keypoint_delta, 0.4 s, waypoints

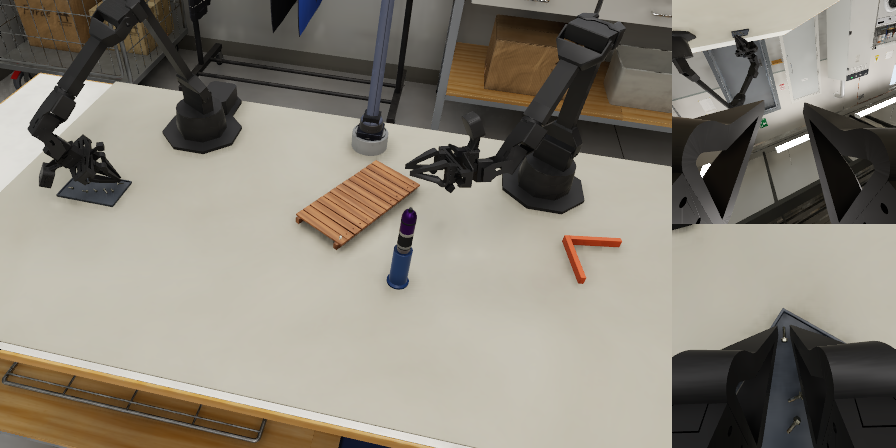R -509 863 1051, 55 81 22, 36 1 -93, 11. L 191 691 908, -99 -1 -13, 13 -26 -96, 36. Camera 887, 3 69 73, 100 -4 0

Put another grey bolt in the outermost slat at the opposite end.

R500507500501501499501501499 L500500500500500500500500500
